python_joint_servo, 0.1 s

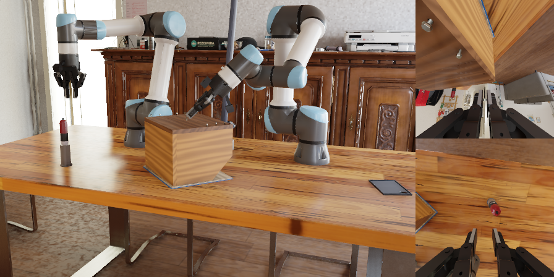R joints -27 -12 108 96 90 -33, 480 -482 302, 0 0 -100, 11 -99 0, 27. L joints 9 1 121 152 53 133, 536 63 264, 30 -66 -69, 91 41 0, 6. Camera 1868 602 491, -92 -33 -22, -34 94 0
right.servo_j([-0.468, -0.212, 1.878, 1.673, 1.575, -0.582])
right.gripper.move(0.027)
left.servo_j([0.151, 0.025, 2.105, 2.648, 0.917, 2.324])
left.gripper.move(0.006)

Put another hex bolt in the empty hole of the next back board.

left.servo_j([0.151, 0.051, 2.132, 2.702, 0.915, 2.325])
left.gripper.move(0.000)
